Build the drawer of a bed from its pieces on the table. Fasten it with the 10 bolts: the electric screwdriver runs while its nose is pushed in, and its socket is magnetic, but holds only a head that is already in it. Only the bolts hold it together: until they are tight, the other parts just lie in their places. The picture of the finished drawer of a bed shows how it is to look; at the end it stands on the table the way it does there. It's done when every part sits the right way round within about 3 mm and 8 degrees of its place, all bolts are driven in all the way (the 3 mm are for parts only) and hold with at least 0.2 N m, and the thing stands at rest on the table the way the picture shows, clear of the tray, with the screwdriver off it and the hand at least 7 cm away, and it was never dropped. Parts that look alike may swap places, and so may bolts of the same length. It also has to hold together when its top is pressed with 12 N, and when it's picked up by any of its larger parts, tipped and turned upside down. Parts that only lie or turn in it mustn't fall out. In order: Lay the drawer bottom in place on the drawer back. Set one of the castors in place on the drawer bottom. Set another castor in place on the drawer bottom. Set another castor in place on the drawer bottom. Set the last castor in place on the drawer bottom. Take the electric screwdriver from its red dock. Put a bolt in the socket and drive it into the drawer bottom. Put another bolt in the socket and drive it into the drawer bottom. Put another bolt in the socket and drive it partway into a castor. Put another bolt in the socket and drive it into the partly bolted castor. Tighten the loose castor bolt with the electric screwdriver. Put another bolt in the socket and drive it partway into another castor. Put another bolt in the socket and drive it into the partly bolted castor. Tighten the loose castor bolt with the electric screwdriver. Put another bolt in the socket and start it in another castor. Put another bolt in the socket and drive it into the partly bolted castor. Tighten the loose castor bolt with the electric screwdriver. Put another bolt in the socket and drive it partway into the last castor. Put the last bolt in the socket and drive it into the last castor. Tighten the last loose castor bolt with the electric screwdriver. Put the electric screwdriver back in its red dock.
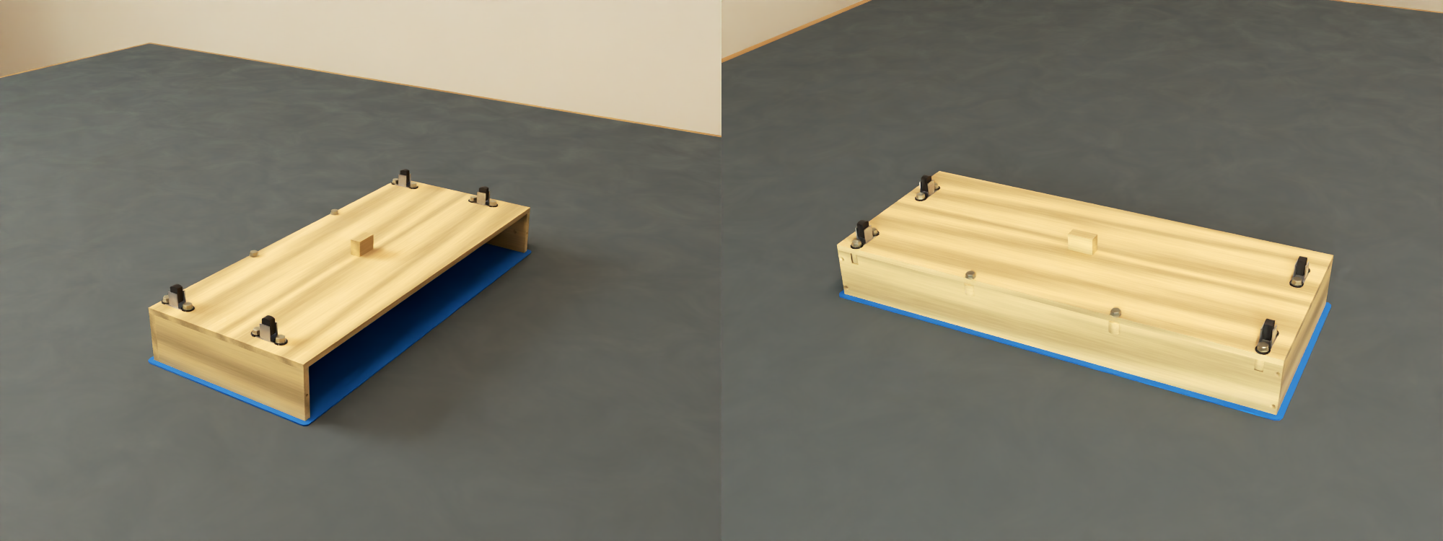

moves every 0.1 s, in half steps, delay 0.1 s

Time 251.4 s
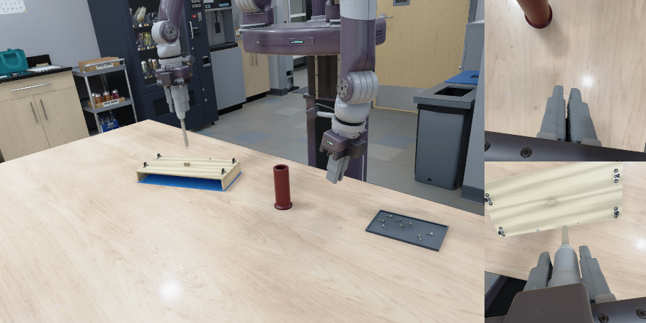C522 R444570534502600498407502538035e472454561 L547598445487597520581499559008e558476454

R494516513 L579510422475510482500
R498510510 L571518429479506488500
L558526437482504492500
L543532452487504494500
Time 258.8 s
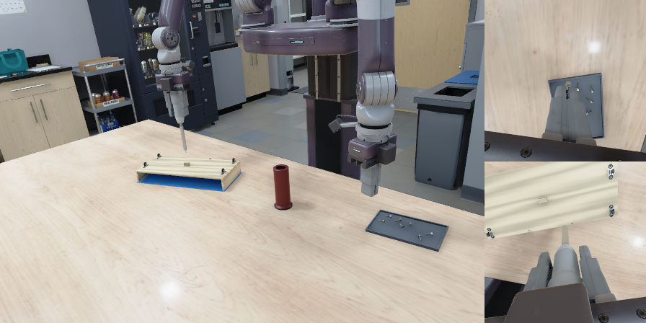C522 R443574536500600499408500538035e470457561 L558600432499600507584498555002e564478452

L433496577519492511500
L432498579519492511500
L432500579521492512500
L430502578521492512500
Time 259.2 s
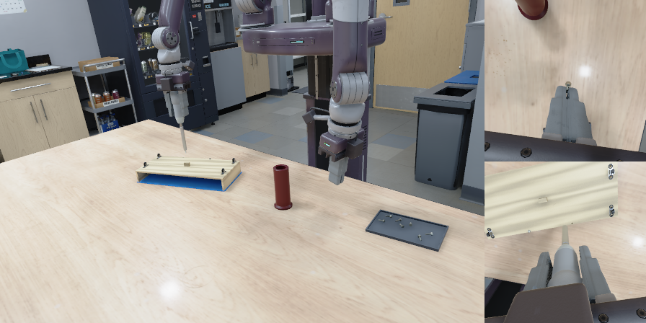C522 R442574536500600499408500538035e470457561 L544600449491598520580495560002e555476455

L429502581519492511500
L426498582517496510500e446508517
Re501502498 L428494579514498507500
L428496574511500505500
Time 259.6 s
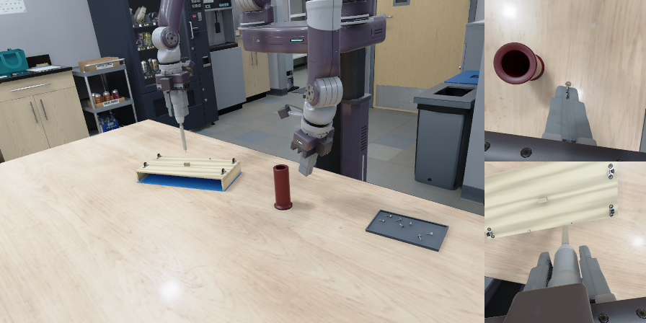C522 R442573536500600499408500538035e469456561 L528599466484593532578492562002e545478459

L427498570508500506500
L424496559507498508500
L420498553507498512500
L412500551507496514500
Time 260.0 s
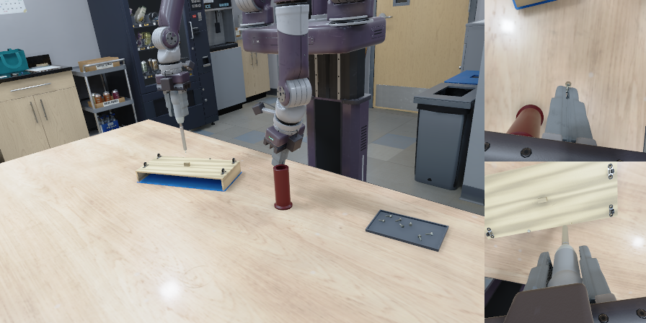C522 R442574536500600499408500538035e470457561 L512599480481591538578491562002e532478466

L408502550507496514500
R498498504 L407500552507496514500
R497498507 L406496553507494514500
R494500508 L412494551506494516500
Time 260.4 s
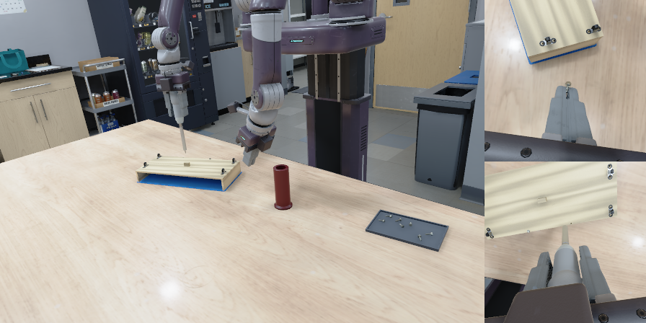C522 R442574536500600499408501538035e470457561 L492600490472587541577495564002e521482476

R489504510 L418496548506496516500
R489506508 L423498546506496511500
R495506506 L429500544505496509500
R497504505 L439506544503498508500
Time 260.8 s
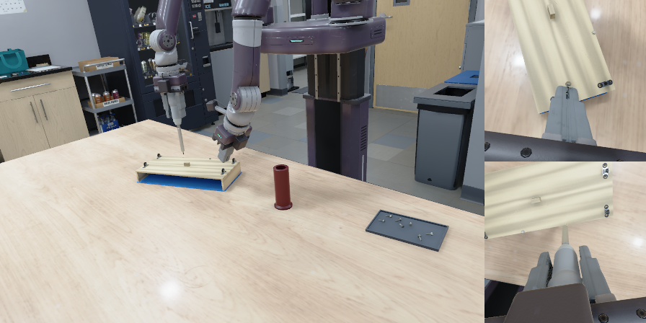C522 R440575538500600499408501538035e468458562 L474600501464582543575498566002e513485485

R501502503 L453514544
L465520537
R502498501 L476522527
L489520515
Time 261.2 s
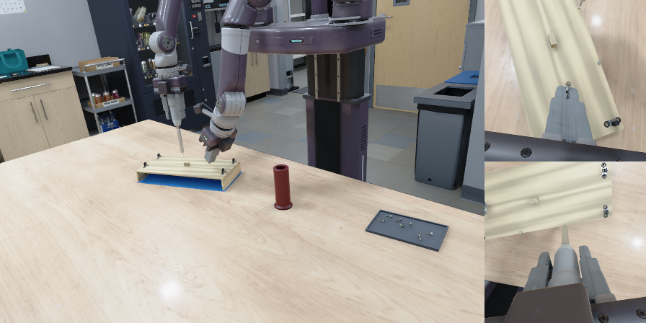C522 R439576538500600499408501538035e467459562 L464603509462581544575499567002e508490493

L497514505
L502506501
hold
L504500502
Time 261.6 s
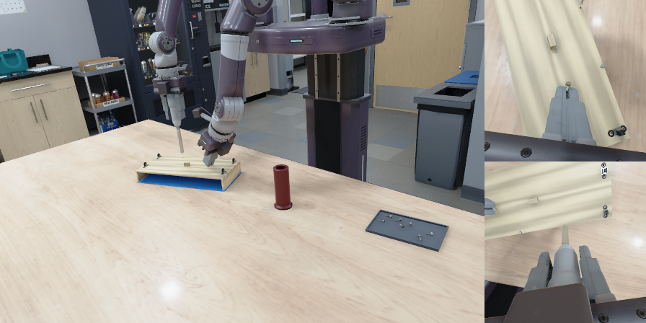C522 R439576538500600499408501538035e467459562 L463606510461581544574500567002e507494495

hold
hold
hold
hold
hold
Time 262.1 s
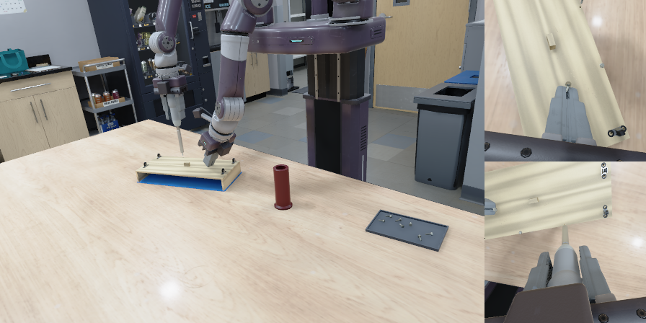C522 R439576538500600499408501538035e467459562 L463606510461581544574500567002e507494495

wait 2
R503498499
hold
R503500499
R504502500
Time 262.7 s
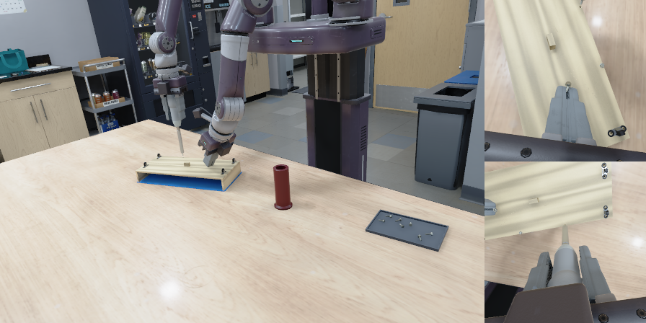C522 R439577538500600499408501538035e467459562 L463606510461581544574500567002e507494495

R504502502
R502500501
R502500501
R502500501
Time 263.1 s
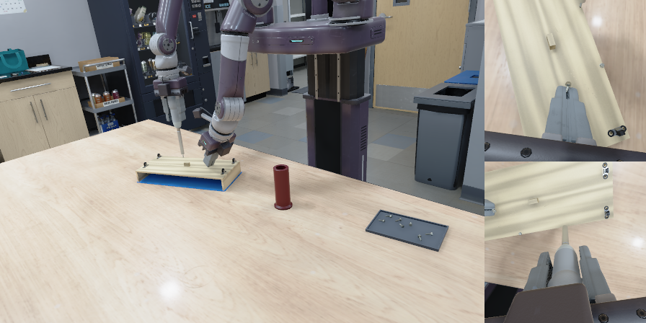C522 R439578538500600499408501538035e467460561 L463606510461581544574500567002e507494495

R502502501
R502502501
hold
R502498501
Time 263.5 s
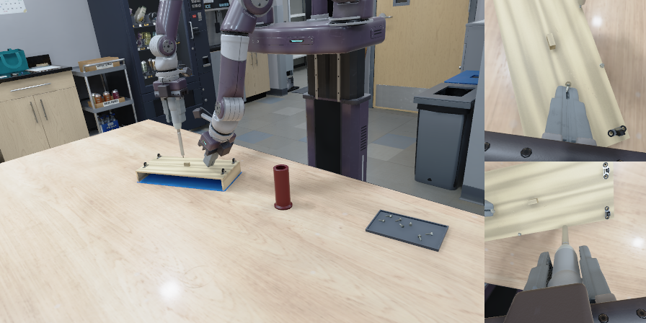C522 R439579538500600499408501538035e467461561 L463606510461581544574500567002e507494495

R502498501
R502500501
R501500498501500503500
hold
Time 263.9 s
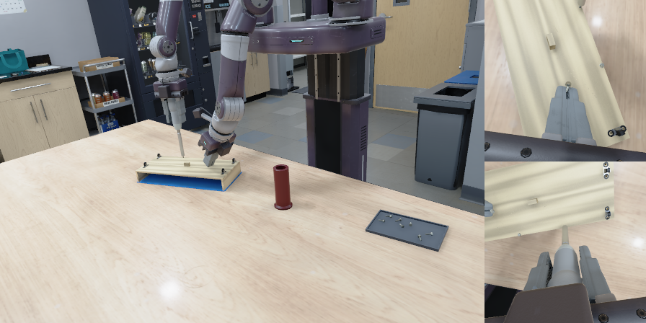C522 R439580538500600499408501538035e466462561 L463606510461581544574500567002e507494495

R502496501
hold
R501498503
hold
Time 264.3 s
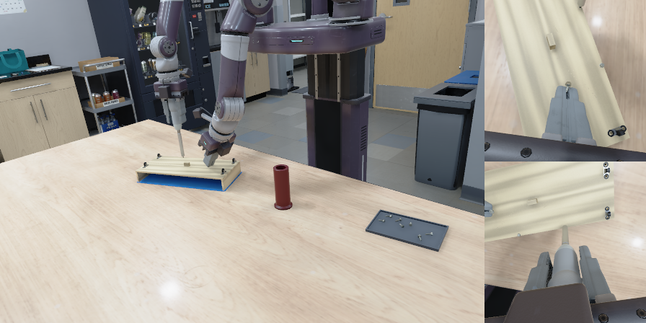C522 R439580538500600499408500538035e467462561 L463606510461581544574500567002e507494495

hold
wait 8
R502498501
hold
hold
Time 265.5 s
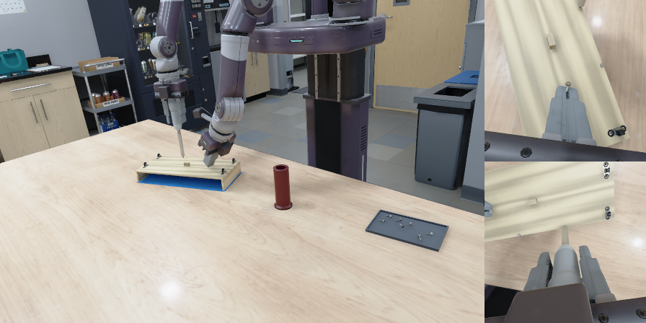C522 R439580538500600499408500538035e466462561 L463606510461581544574500567002e507494495

hold
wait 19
R500500500
R502504501
R502510501
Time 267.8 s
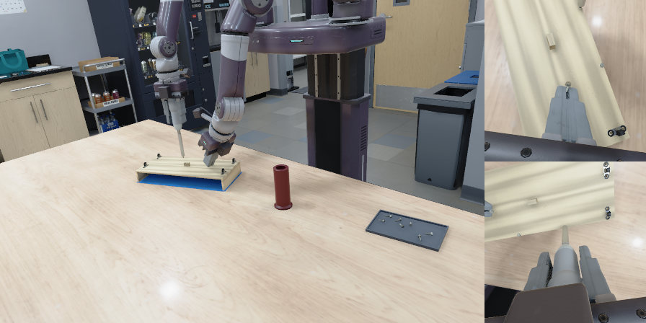C522 R439580538500600500408500538035e466462561 L463606510461581544574500567002e507494495

hold
hold
R502506501
hold
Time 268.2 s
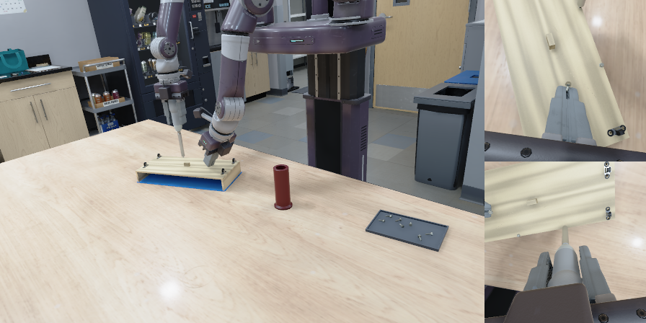C522 R439580538500600500408500538035e466463560 L464606510461581544574500567002e507494495

hold
hold
R501504503
hold
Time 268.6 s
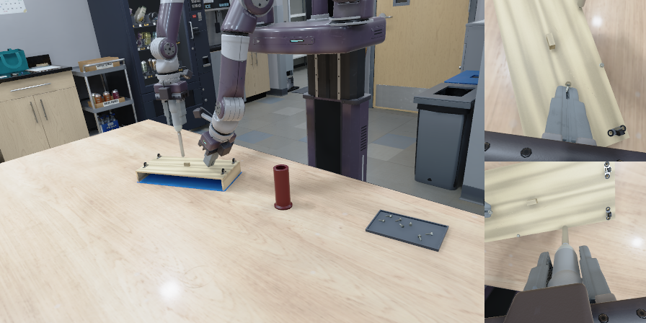C522 R439581538500600500408500538035e466463560 L464606510461581544574500567002e507494495

hold
R504504502
hold
hold
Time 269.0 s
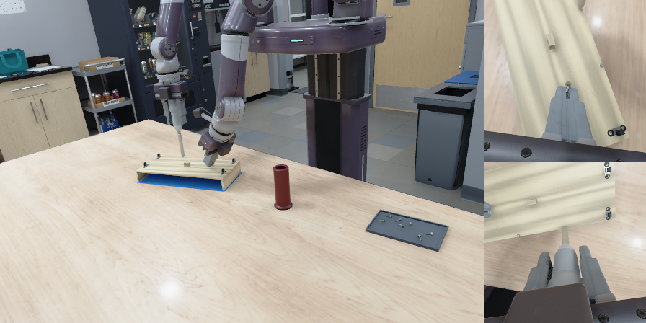C522 R439581538500600500408500538035e466463560 L464606510461581544574500567002e507494495

R502504501
hold
hold
R502504501
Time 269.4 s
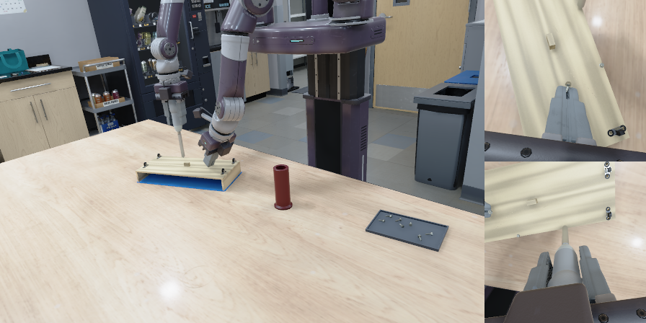C522 R439581538500600500408500538035e466463560 L463606510461581544574500567002e507494495

hold
hold
hold
hold
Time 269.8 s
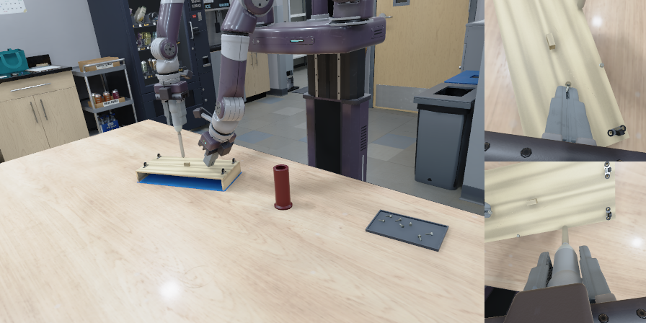C522 R439581538500600500408500538035e466463560 L464606510461581544574500567002e507494495

hold
R502502501
R502500501
R502498501
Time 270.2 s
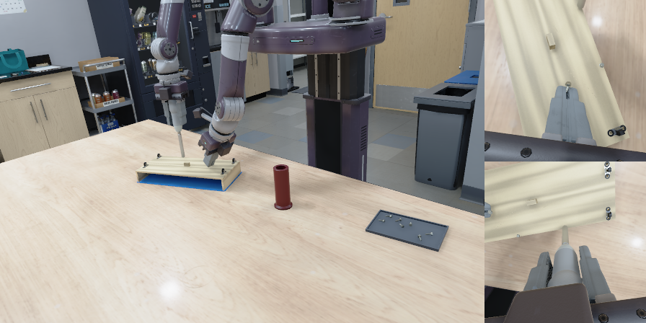C522 R439581538500600500408500538035e466463560 L463606510461581544574500567002e507494495

hold
hold
hold
hold
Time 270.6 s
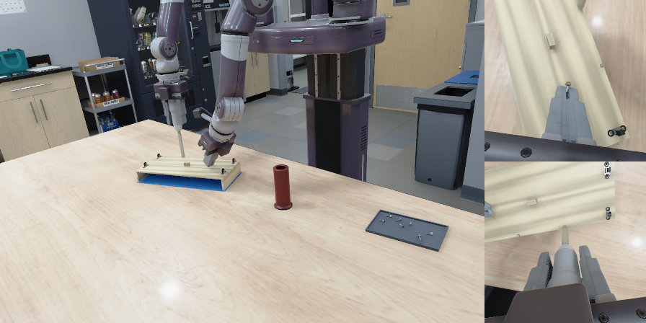C522 R439580538500600500408500538035e466462560 L463606510461581544574500567002e507494495

hold
hold
hold
hold
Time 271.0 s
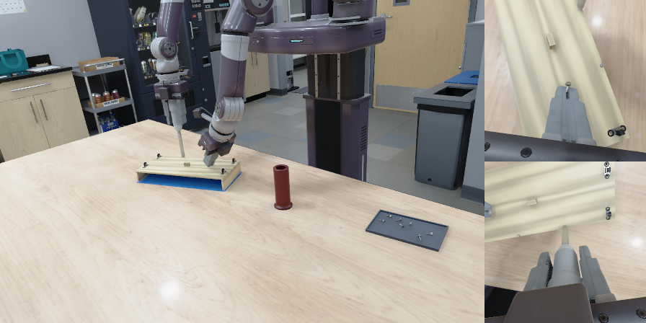C522 R439580538500600500408500538035e466462560 L463606510461581544574500567002e507494495

hold
hold
hold
R502504501
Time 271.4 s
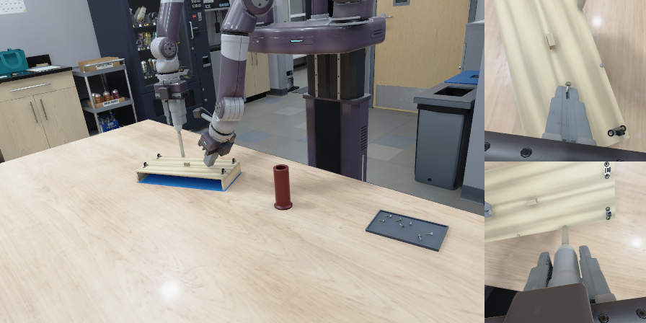C522 R439580538500600500408500538035e466462560 L463606510461581544574500567002e507494495

hold
R502504501
R504506502
hold
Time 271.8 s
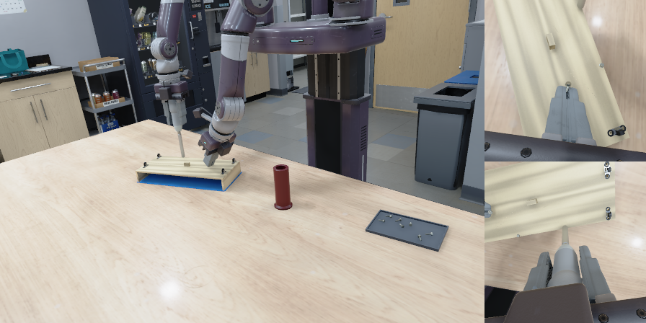C522 R439581538500600500408500538035e466463560 L463606510461581544574500567002e507494495

hold
R504506502
hold
R502506501
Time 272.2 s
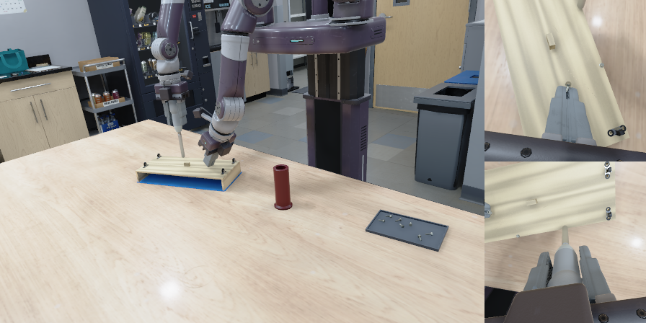C522 R440581538499600500408499538035e466463560 L463606510461581544574500567002e507494495

hold
R504506502500502500500
hold
R504506502
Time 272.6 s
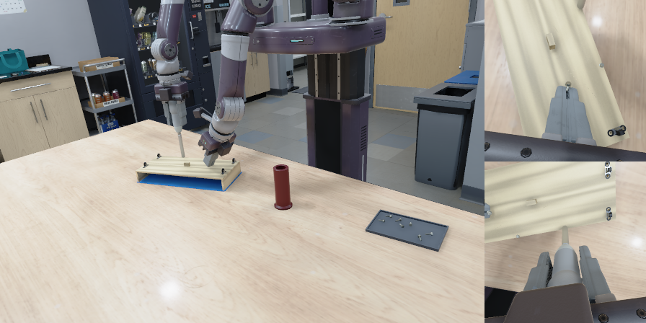C522 R439581538500600500408500539035e466463560 L463606510461581544574500567002e507494495

hold
R503506504
hold
R504506502
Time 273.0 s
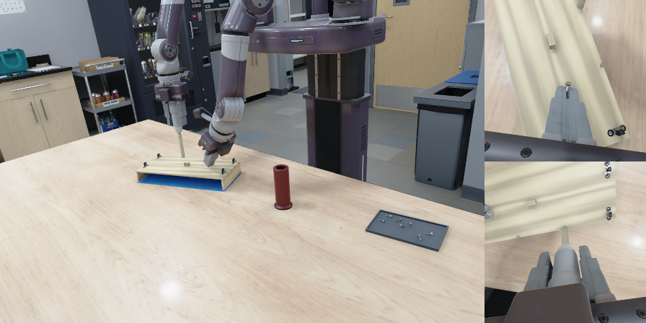C522 R439582538500600500408500539035e466464560 L464606510461581544574500567002e507494495

R504506502500502500500
hold
R502498501500500500500
hold
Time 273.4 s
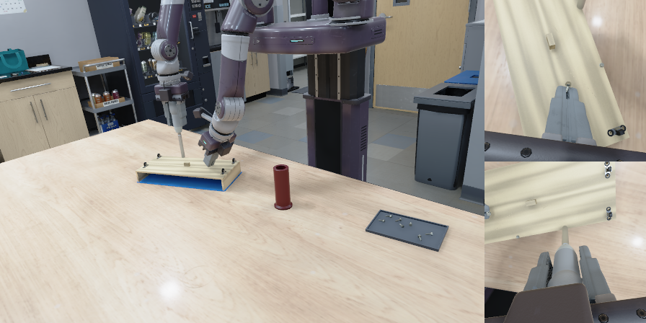C522 R439582538500600500408500539035e466464560 L464606510461581544574500567002e507494495

hold
R502502501
hold
hold
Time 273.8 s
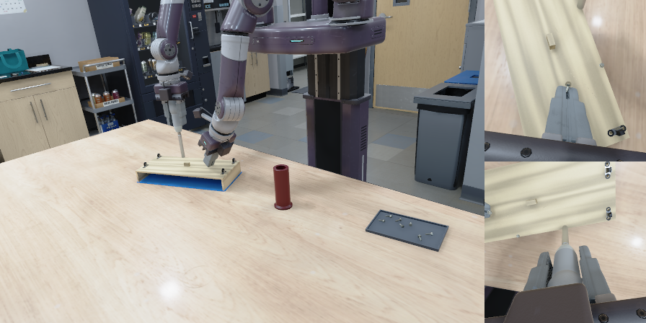C522 R439581538500600500408500538035e466463560 L463606510461581544574500567002e507494495

hold
hold
hold
hold
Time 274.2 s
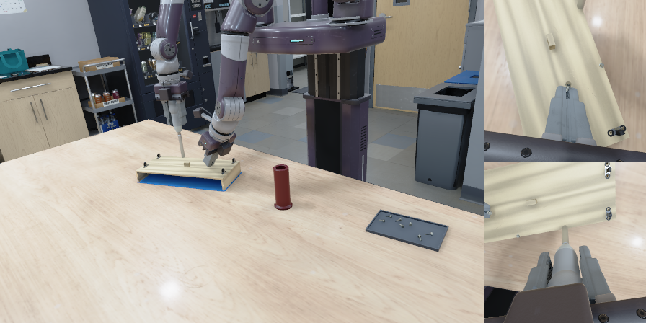C522 R439581538500600500408500539035e466463560 L463606510461581544574500567002e507494495

hold
L500502500
L501510498
L501514498
R502500501 L500510500
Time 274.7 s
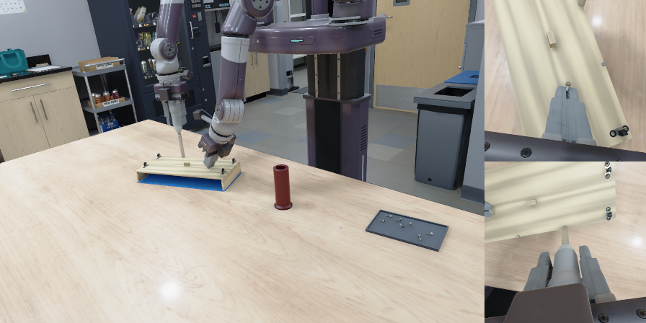C522 R439581538500600500408500539035e466463560 L463608510461581544575500567002e507495495

L502506501
R504498502
R502494501
R502486501
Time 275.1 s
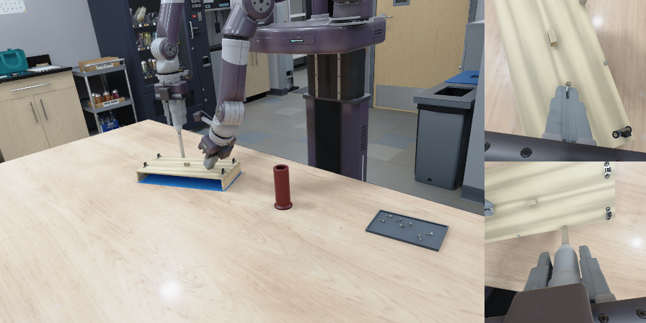C522 R439581538499600500408500539035e466463560 L463608510461581544575500567002e507497494

R502478501
R502474501
R502480501
hold
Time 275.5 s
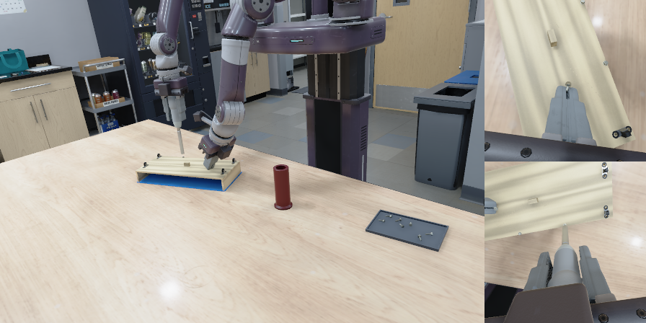C522 R439577538500600500408500539035e467460561 L463608510461581544575500567002e507497494

hold
hold
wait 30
R504496497 L502502501
R507492494496504498500
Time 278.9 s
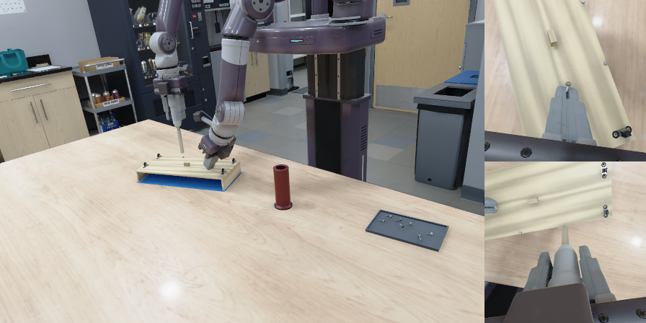C522 R439577538500600500408500539035e467460561 L463608510461581544575500567002e507497494

R513486491492508494500
R523478484487512490500 L504498502
R531472477483516485500 L504494500
R535466472478520481500 L505482498
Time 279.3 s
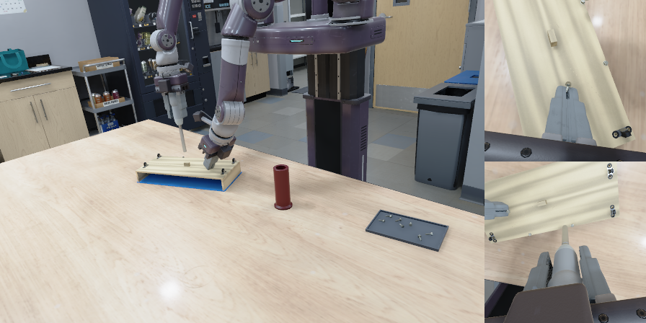C522 R442574536504600494410506544035e468457562 L463608510461581544574500567002e507496495

R538464471477522478500 L510470493
R537466469478520476500 L522462482
R537468464479520475500 L537458469502500501500
R538472462480518473500 L550460455504500502500
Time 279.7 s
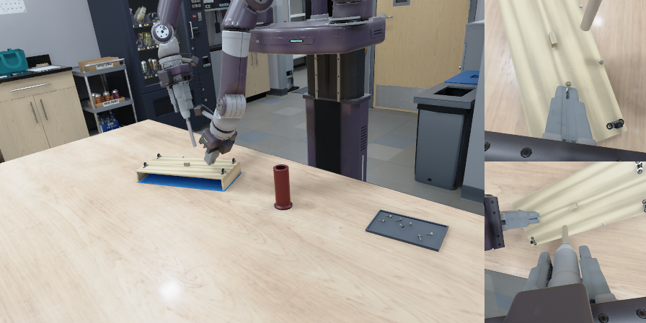C522 R449568529516596477420527554035e470454566 L465603508461581543574500567002e508490493

R538472461480516471500 L559466444505500503500
R538472461481516469500 L564472444506502505500
R538476462482514472500 L561478449505502504500
R534484465485510475500 L548482463504500502500
